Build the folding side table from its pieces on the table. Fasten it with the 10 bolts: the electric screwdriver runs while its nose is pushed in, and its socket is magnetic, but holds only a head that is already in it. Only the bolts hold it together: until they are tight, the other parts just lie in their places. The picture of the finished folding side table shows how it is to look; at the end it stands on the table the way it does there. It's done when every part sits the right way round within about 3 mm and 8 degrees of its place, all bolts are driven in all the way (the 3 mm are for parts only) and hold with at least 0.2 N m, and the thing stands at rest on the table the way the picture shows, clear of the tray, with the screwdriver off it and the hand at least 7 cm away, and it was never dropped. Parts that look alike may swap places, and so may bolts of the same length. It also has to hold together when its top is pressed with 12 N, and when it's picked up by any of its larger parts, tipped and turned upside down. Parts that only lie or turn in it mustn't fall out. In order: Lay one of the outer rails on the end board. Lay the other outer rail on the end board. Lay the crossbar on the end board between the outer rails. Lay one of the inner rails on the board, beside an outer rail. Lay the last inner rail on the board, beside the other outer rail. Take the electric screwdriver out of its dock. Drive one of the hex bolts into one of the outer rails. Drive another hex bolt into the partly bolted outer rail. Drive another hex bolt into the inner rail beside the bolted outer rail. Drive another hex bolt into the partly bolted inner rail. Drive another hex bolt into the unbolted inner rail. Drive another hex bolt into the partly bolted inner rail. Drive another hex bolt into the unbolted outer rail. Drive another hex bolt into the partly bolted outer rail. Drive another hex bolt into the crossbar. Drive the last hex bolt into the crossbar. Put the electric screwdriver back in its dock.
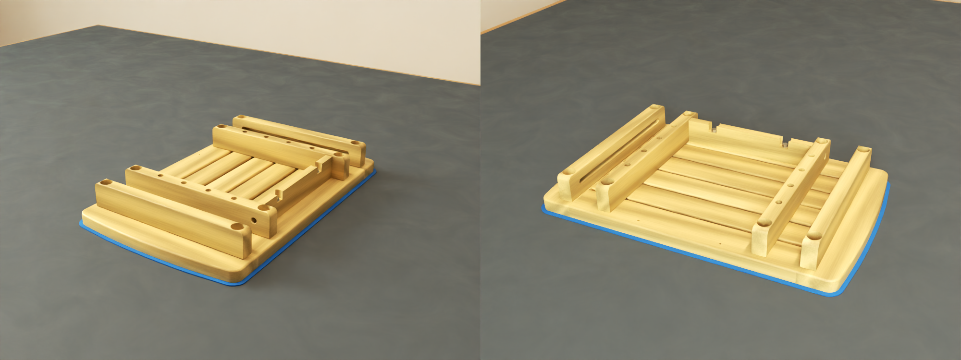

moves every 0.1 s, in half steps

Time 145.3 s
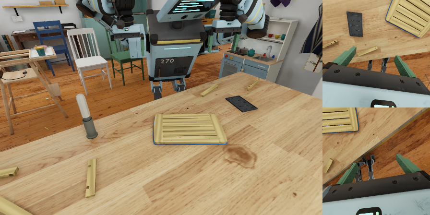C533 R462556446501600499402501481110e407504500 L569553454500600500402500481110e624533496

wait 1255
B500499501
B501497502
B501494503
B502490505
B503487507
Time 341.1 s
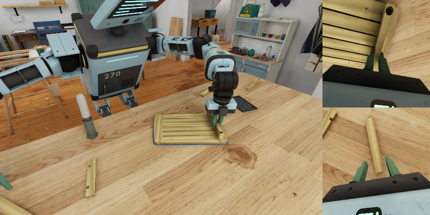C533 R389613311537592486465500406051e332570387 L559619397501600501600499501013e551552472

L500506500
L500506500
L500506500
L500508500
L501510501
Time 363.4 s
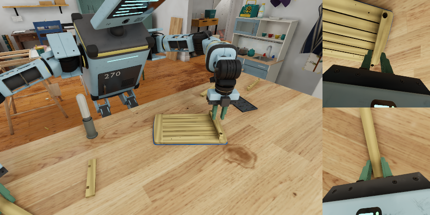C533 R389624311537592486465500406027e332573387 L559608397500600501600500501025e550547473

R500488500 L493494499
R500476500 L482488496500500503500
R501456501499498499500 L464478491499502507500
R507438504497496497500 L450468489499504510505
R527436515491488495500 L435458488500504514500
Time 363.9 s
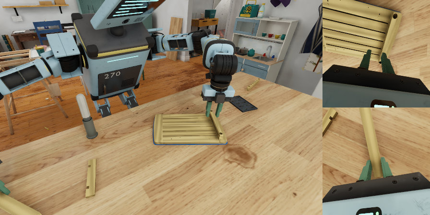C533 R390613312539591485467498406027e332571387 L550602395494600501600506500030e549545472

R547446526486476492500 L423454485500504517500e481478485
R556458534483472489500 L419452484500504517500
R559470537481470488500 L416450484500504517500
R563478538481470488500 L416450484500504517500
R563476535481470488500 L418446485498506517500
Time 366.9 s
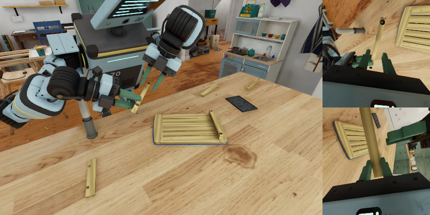C533 R481572370585545527548413495027e369583374 L488563382452588503587548488034e524534455

R503498503
hold
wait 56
L500502500
L497506500
L492512500
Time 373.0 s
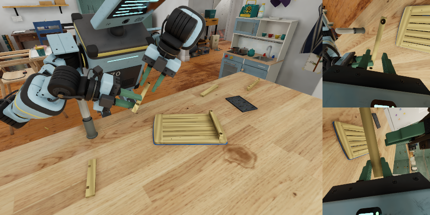C533 R481572370585545527548413495027e369583373 L487564382452588503587548488034e524534455

L486520500500502500500
L483528500
L480532501
L482530502
L486522500
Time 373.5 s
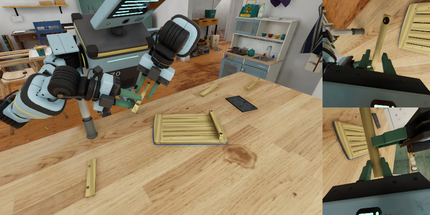C533 R481572370585545527548413495027e369583373 L483572382452588503587548487034e525537455

L492516500
L496508499
hold
hold
L500500500500500500466
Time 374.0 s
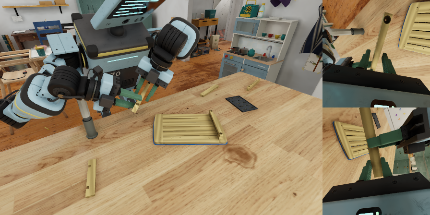C533 R481572370585545527548413495027e369583373 L482573382452588503587548487034e526538454

hold
hold
hold
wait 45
R500500500500498500521
hold
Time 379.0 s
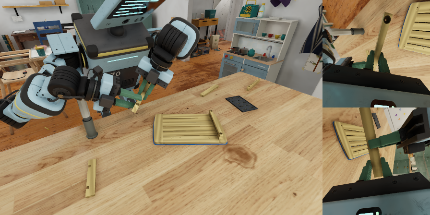C533 R481572370585545528548413495028e369583373 L482573382452588503587548487013e526538454

hold
hold
hold
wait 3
R494498497
R484494496
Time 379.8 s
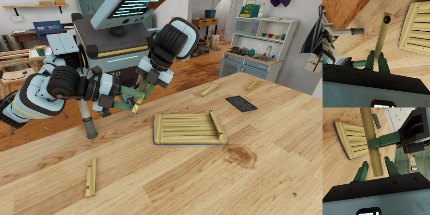C533 R481571370585545528548413495048e369583373 L482573382452588503587548487013e526538454

R469486490e472486504 L503504503500500497500
R451476484 L506514508500498494500
R441486477497500506500 L513528515500496489500
R440514473491498519500 L522544521501494482500
R448536470488496527500 L528556526501492476500
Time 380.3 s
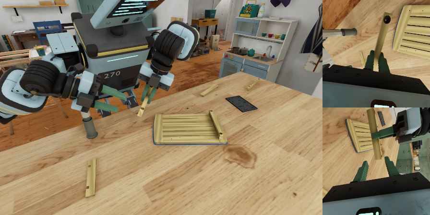C533 R467571364580554526556417500048e360579375 L485581386462593502592538490013e530537457

R460550473485494533500 L532570536499490472500
R468556475484496534500 L535576542498490468500
R470558477484496534500 L538578541499490466500
R467558477484496534504 L535578539501490467500
R465556475485494533500 L533576534499492472500
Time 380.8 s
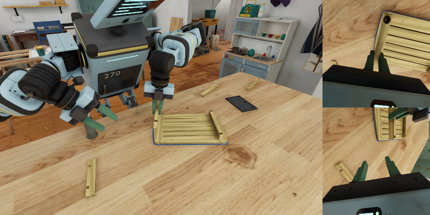C533 R457586357558579519579440513052e361575374 L495603396491600499600509499013e538536463

R465556475485494533500e507486496 L526568528499494477500e504498504
R468556475482496533497 L517556517501496487500
R467554474482496533500 L507544507500498494500
R465554475484496534500 L501538501
R464554477484496534500 L501528499
